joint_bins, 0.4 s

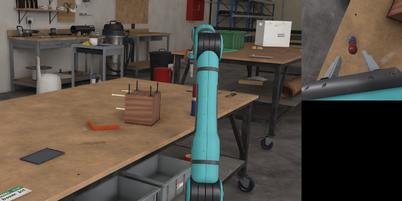R joints 61 17 75 0 88 -13, 430 -679 234, 0 0 -100, 74 67 0, 60. Base. Camera -501 1337 555, 51 -83 -21, -85 -53 3

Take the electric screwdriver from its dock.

128 128 149 128 107 128 140 128 128 128
